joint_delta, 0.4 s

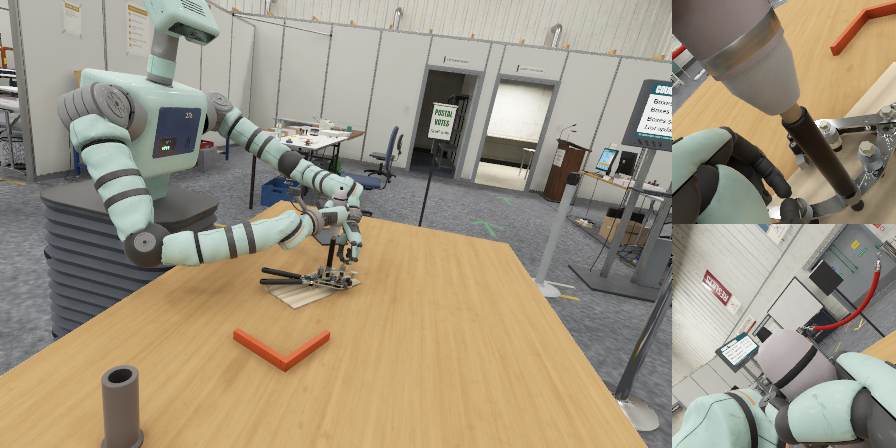R joints 40 20 -25 85 117 -29 23, 576 22 198, -10 99 10, 99 9 7, 0, tips 31 55 85, 16 28 62, 5 28 61. L joints 69 22 -50 60 88 -62 14, 614 -10 45, -16 -16 -97, -71 70 0, 0, tips 15 -32 91, 15 -47 92, 5 -36 62. Torso joints 206. Base. Camera 739 -945 449, -16 94 -30, 97 21 14

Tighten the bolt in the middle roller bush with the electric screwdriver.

R495494506496507495492500t498507495i501508481m499511484 L500500500499501500499501t500500499i500500501m500500500 B500500500
